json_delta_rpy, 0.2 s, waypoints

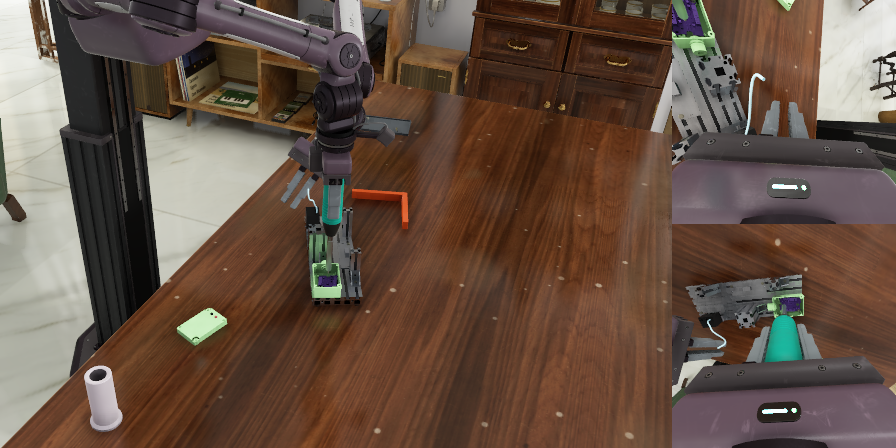R 530 -188 199, 0 -1 -100, 43 -90 1, 36. L 397 -73 114, -35 -57 -74, -90 0 43, 12. Base. Camera 899 -1228 873, -28 79 -54, 93 35 4

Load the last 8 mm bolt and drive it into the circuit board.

{"right": {"position": {"x": 10.0, "y": -10.7, "z": 2.8}, "rotation": {"roll": 0.0, "pitch": -0.1, "yaw": 0.0}, "grip": 0.24}, "left": {"position": {"x": -0.1, "y": -0.3, "z": 0.0}}}
